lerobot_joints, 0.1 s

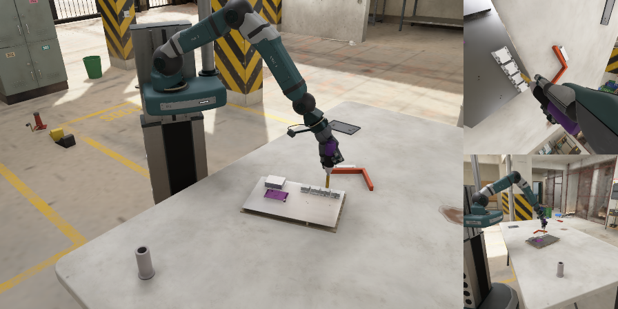R joints -48 53 93 -5 -104, 529 472 151, 84 7 -54, -43 68 -59, 0, tips 71 93 78, 22 48 85, 5 40 72. Torso joints 716. Base. Camera 1520 -132 815, -85 21 -48, 26 96 -4
{"j1.pos": -48.3, "j2.pos": 53.2, "j3.pos": 92.8, "j4.pos": -4.6, "j5.pos": -104.0, "grip.pos": 0, "thumb_x.pos": 70.8, "thumb_y.pos": 93.1, "thumb_z.pos": 77.9, "index_x.pos": 21.8, "index_y.pos": 47.9, "index_z.pos": 85.1, "middle_x.pos": 4.8, "middle_y.pos": 40.3, "middle_z.pos": 72.4, "t1.pos": 716.0, "forward.pos": 0.0, "left.pos": 0.0, "turn_left.pos": 0.0}

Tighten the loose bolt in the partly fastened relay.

{"j1.pos": -48.3, "j2.pos": 53.5, "j3.pos": 92.4, "j4.pos": -4.3, "j5.pos": -103.9, "grip.pos": 0, "thumb_x.pos": 64.5, "thumb_y.pos": 95.6, "thumb_z.pos": 79.6, "index_x.pos": 21.9, "index_y.pos": 46.7, "index_z.pos": 79.1, "middle_x.pos": 4.9, "middle_y.pos": 42.3, "middle_z.pos": 65.7, "t1.pos": 716.0, "forward.pos": 0.0, "left.pos": 0.0, "turn_left.pos": 0.0}
